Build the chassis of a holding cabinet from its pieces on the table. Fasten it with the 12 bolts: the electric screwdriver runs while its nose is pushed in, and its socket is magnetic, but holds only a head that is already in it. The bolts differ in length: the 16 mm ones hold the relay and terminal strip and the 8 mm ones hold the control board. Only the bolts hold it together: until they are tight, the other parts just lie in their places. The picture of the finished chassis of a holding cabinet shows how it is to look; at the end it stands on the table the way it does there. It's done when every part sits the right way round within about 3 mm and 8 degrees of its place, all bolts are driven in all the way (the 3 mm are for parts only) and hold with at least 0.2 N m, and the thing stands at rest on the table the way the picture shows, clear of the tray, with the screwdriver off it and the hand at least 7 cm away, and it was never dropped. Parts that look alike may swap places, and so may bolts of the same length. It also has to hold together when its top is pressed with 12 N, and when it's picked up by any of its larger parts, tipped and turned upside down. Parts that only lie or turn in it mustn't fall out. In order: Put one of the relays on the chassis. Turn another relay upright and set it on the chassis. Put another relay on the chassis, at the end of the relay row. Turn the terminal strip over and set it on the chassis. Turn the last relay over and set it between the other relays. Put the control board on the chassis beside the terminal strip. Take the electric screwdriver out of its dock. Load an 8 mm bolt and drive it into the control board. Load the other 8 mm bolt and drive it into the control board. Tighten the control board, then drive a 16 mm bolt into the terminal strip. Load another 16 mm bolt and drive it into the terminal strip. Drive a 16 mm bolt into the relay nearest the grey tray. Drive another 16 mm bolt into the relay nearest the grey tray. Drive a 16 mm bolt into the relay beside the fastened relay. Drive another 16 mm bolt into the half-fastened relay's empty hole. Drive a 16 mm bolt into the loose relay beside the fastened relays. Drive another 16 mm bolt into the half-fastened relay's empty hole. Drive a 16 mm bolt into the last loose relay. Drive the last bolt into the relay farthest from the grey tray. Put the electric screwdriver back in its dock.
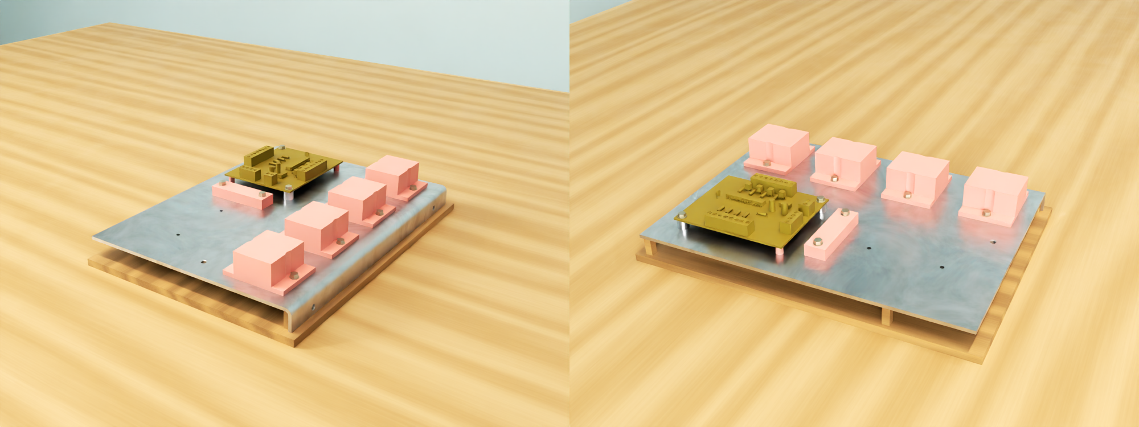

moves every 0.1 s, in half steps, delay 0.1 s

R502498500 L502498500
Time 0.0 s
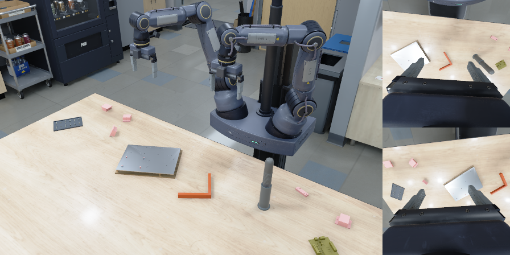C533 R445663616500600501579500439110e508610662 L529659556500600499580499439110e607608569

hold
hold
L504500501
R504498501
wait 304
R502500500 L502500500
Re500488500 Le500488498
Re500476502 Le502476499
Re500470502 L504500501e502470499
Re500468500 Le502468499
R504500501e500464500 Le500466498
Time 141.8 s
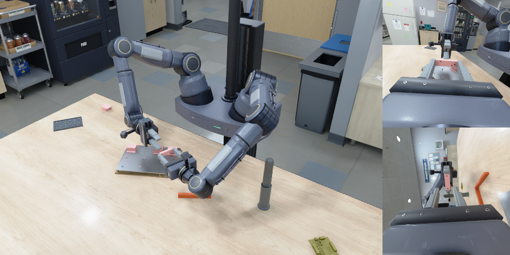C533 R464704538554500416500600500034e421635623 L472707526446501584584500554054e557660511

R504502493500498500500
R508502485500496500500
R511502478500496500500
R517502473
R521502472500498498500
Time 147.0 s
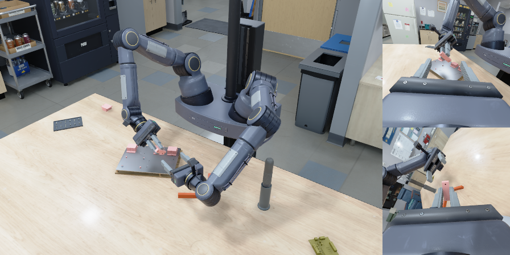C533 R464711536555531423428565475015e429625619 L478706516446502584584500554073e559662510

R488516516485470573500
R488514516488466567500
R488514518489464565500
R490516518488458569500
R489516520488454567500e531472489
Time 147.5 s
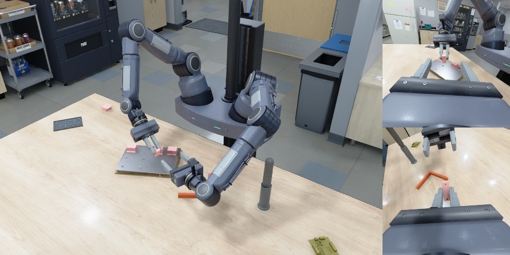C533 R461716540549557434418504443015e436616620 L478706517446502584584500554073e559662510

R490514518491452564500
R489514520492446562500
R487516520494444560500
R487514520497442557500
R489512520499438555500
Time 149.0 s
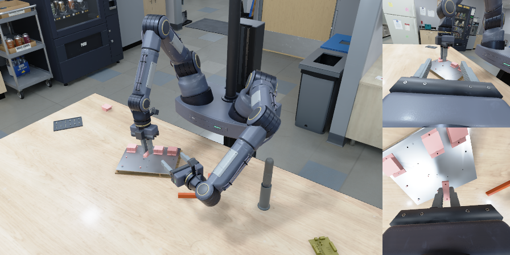C533 R449727555507599493591490460015e463607605 L478706516446501584584500554073e559662510

R493522511509462512500
R496524507506474508500
R497522505503484505500
R497516503
R500508502500500500500
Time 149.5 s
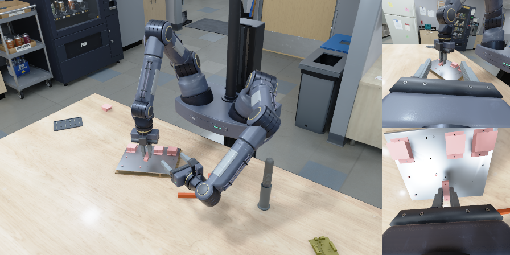C533 R447734557500600501599501486015e466611599 L478706516446501584584500554073e559662510

R501502502
hold
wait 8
R500500502
R499504504498500500500
R499510506496500499500
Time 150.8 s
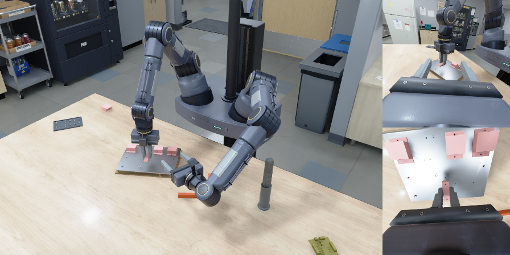C533 R447734557500600501599500486015e465612598 L478706516446501584584500554073e559662510

R501518506496500501500
R503522505496500501500
R503524503
R501524502498500500500
R500518502
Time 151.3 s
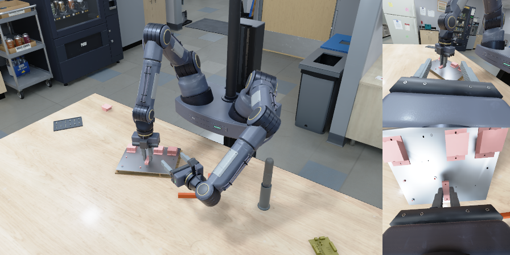C533 R447740558500600498599500486015e464614597 L478706516446502584584500554073e559662510

R500512502
R500506502
R500504502
hold
hold
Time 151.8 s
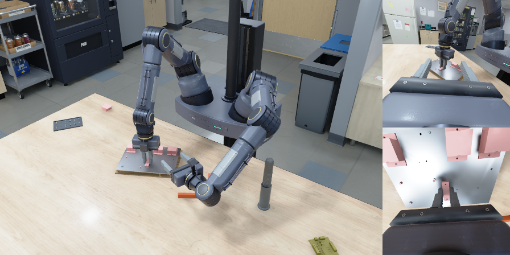C533 R447743558500600497599500486015e463616595 L478706516446502584584500554073e559662510

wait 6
R501500502500500500514
R501500502500500500508
hold
hold
hold
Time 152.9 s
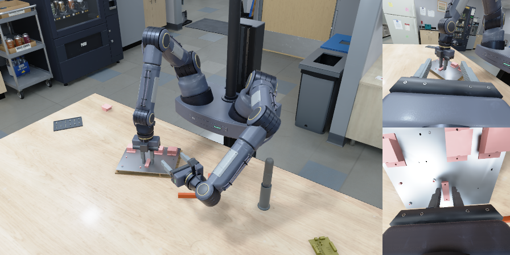C533 R447743558500600498599500486023e463616595 L478706516446501584584500554073e559662510

hold
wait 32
R500494502
R501488502
R501478504
R496470507500502500505
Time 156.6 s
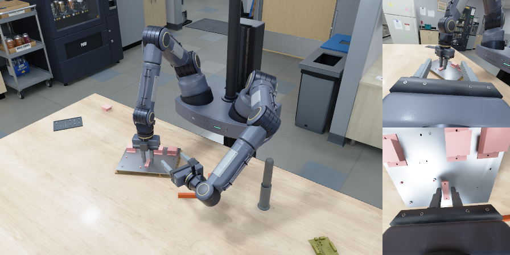C533 R447741558500600498599500486023e463615596 L478706516446501584584500554073e559662510

R489464520
R482462535500502500500
R473468553500504500500
R466478568500508500504
R457486578500508500500
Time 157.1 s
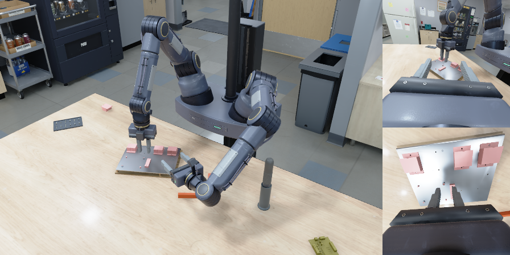C533 R442733567499600498599500483032e462608604 L478706516446501584584500554073e559662510

R453490588500508498504
R453496594500510498500
R453500594502510500504
R453500594502508500500
R452500590502508500504
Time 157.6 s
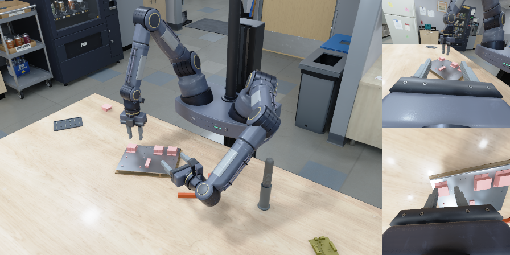C533 R430731591500600498597500475040e453603619 L478706517446502584584500554073e559662510

R450500591502510500500
R450502593500510500504
R450502591500508500500
R448502591502508500504e475504546
R451500587502510500500
